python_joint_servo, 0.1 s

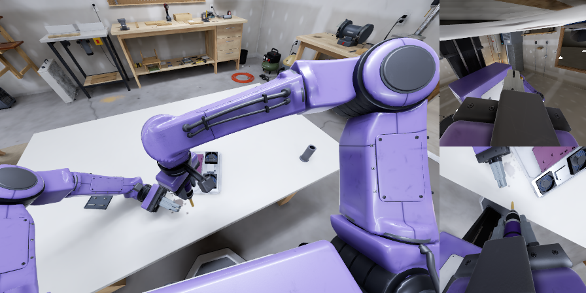R joints 134 14 74 113 -26 -87 61, 326 34 261, 0 0 -100, 77 -64 0, 32. L joints 102 27 21 91 58 -100 41, 348 101 83, -58 -81 -4, 77 -57 30, 2. Torso joints 702. Base. Camera 127 -17 655, 64 -15 -75, -22 -97 0
right.servo_j([2.335, 0.247, 1.294, 1.974, -0.449, -1.511, 1.069])
right.gripper.move(0.032)
left.servo_j([1.774, 0.473, 0.372, 1.596, 1.015, -1.747, 0.719])
left.gripper.move(0.002)
torso.move(0.702)
base.move(0.000, 0.000, 0.000)

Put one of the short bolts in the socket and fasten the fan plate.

right.servo_j([2.336, 0.248, 1.295, 1.974, -0.447, -1.513, 1.069])
right.gripper.move(0.000)
left.servo_j([1.786, 0.493, 0.363, 1.724, 1.078, -1.582, 0.706])
left.gripper.move(0.004)
